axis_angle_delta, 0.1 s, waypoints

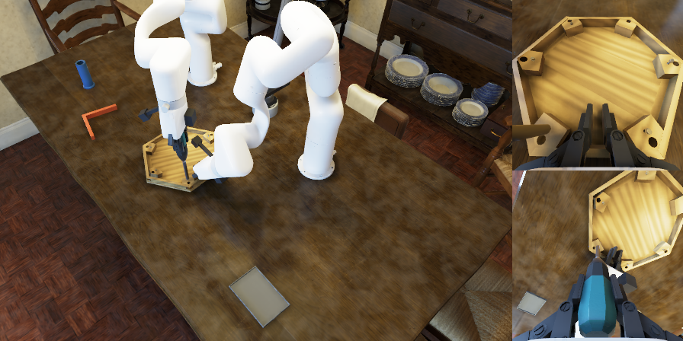R 439 107 213, 1 1 -100, -80 -59 -1, 33. L 380 98 36, 6 -74 -67, -100 -8 0, 13. Camera 828 887 1084, -42 -48 -77, -75 66 0

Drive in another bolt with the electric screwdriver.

right position: -0.1 0.0 -0.2; rotation: -0.37 -0.18 0.91 0.8; gripper: 2.0
left position: -0.1 0.1 -0.5; rotation: 0.96 0.25 -0.11 0.9; gripper: 1.3
